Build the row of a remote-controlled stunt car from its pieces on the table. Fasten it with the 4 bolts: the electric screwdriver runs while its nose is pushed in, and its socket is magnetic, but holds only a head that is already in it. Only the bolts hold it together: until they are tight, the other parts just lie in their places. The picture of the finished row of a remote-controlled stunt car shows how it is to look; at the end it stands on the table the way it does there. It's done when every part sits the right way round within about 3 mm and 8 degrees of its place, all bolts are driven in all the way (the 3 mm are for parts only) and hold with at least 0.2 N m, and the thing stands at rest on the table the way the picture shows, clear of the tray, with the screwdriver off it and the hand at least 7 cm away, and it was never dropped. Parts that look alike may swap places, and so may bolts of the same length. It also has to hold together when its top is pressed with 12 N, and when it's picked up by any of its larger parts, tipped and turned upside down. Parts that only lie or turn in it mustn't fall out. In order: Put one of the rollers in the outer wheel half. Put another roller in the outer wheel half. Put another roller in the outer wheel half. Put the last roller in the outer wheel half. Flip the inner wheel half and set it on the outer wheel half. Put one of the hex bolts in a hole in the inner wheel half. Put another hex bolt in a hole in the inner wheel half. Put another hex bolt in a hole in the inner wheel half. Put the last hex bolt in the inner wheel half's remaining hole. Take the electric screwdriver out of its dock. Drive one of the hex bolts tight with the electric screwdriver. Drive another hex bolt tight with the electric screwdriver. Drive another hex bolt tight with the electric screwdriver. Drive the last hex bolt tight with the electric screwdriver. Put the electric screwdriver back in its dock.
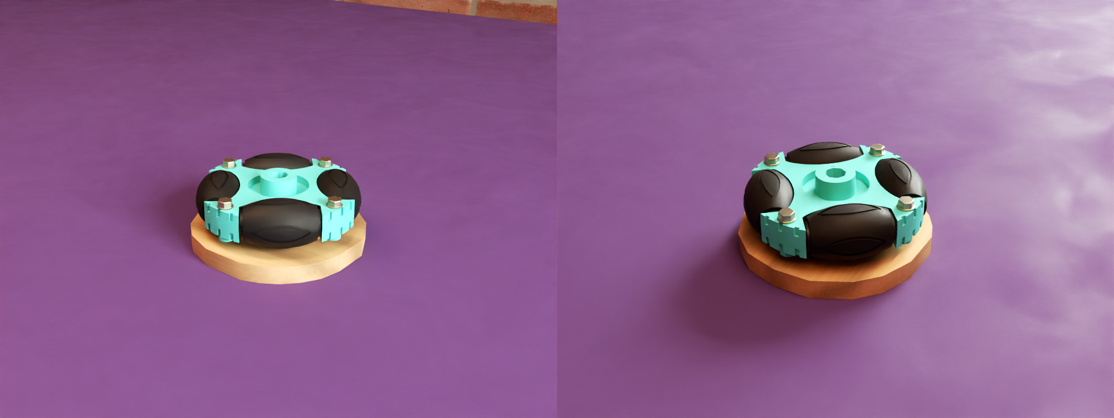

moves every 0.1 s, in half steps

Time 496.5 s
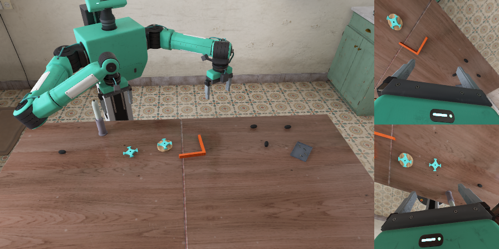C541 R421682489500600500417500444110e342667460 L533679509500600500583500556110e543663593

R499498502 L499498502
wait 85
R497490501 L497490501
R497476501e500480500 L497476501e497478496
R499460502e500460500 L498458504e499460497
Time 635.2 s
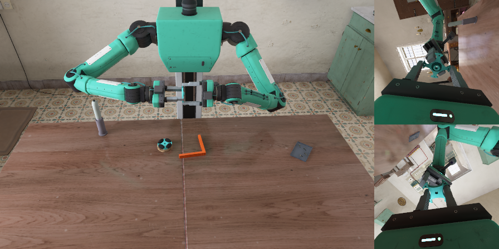C541 R494666491600500499501458591036e361677541 L492666491400501498501594466072e613711540

R502498502500500500512
hold
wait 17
R496498502 L504498502
R484498504 L518498502
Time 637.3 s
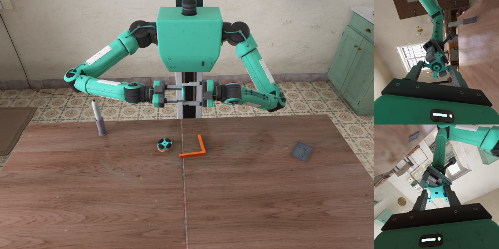C541 R494666491600500499501458591048e361677541 L493666491400500498501594466072e613711540

R470500503500500502500 L530500503500500498500
R460500504501500508500 L528500503493500491500
R452498505500498516500 L517502504488502481500
R442498506499500526500 L508504503483502474500
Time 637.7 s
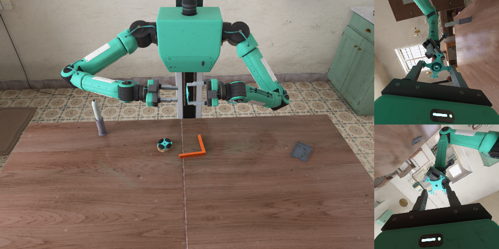C541 R486666492600506499503458591048e356673546 L498667491400507498507592462072e618708541

R433502509500500534500 L502510504481504470500
R425502514500500538500 L498514504478506466500
R419504517500500540500 L494518505478506466500
R411508518500500540500 L488524503478506466500
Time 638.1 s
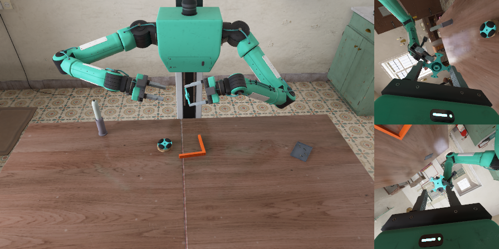C541 R471667494595531498515460591048e347657554 L497670492404529499526582449072e620699533

R408512520500498538500 L484530504478508468500
R408512522502498538500 L480534502480510468500
R408512524500500538500 L478536500480510466500
R410514524500500536500 L476538501482512466500
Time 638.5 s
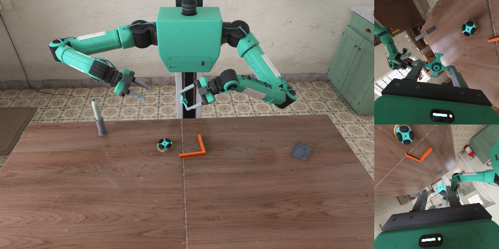C541 R451670498583556499525465590048e342648566 L493677492414551499539565435072e616692524

R412516526500498536500 L474542503482512468500
R410516524500498536500 L470546505482514468500
R408516526502500538500 L466550506482516468500
R409516528502500536500 L464552506484516468500
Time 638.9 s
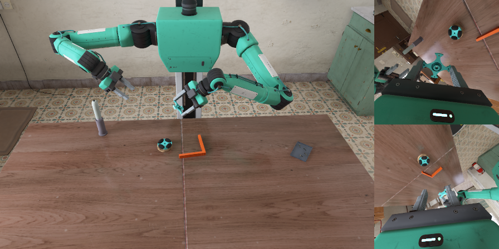C541 R434673502569573499532471590048e340644577 L487685492426567500545549425072e607687515

R409516530500498536500 L466556504486516467500
R411516530500498536500 L468558504486516467500
R411518528500500538500 L472562505486518467500
R413520530500500538500 L474566505488520467500
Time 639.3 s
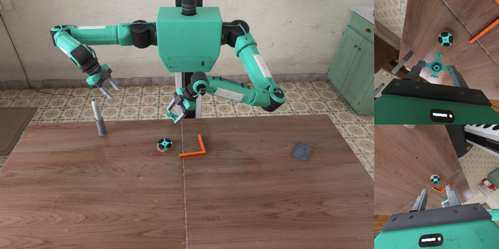C541 R412678508545590499539482590048e338640587 L479700492446584500544528414072e595684507

R409520534500498540500 L472568503490520467500
R411520536502498540500 L472570505490520467500
R415518534502500538500 L475572507492520467500
R429516528500500536500e501498526 L476576505492522469500e430488482
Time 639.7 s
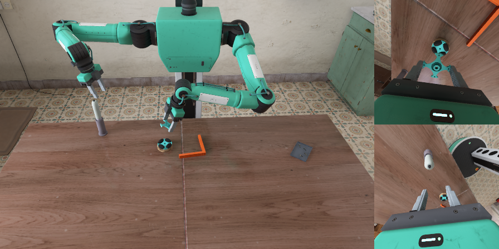C541 R393682515518598500542492590048e338637596 L473715493468595500535512407072e581682502

R442512521500500532500 L478576502494522468500
R459508513501500524500 L484576500496522468500
R475506509502500514500 L490572499497520470500
R491502505501500508500 L496564500497518474500
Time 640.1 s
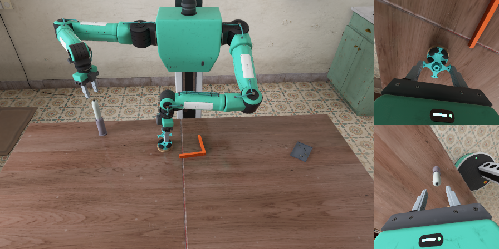C541 R383685518501600500543499590048e339637599 L469731493491600501521503402072e567681500

L500550504498514482500
L500536504499508490500
L500522502
L500510500
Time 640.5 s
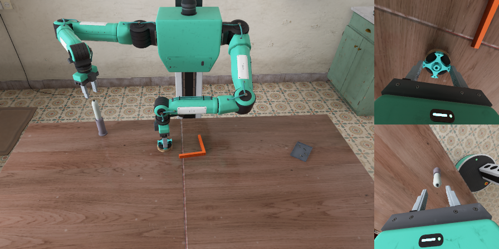C541 R383685518500600500543500590048e339637599 L469740493500600501515501401072e562682501

hold
hold
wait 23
L502498500
hold
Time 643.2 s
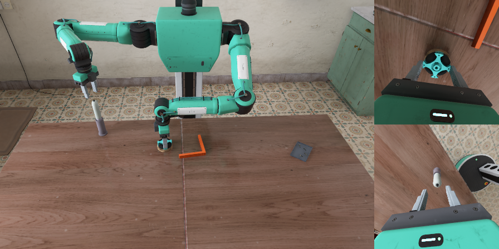C541 R383685518500600500543500590048e339637599 L469740493500600501515501401072e562682501

L502500500
L502502500
L502502500
L502502502
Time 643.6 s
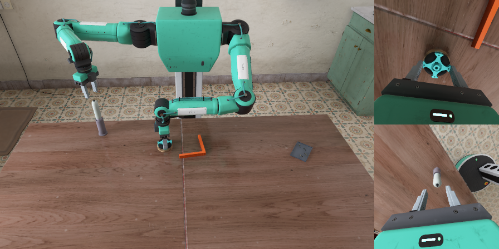C541 R383685518500600500543500590048e339637599 L469741492500600501515501401072e562683501

hold
L502500502
hold
L502500502
L500500502
L500502500
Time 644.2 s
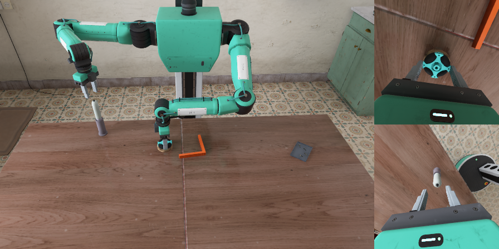C541 R383685518500600500543500590048e339637599 L469742492500600501515501401072e562683501

hold
hold
L502500502
hold
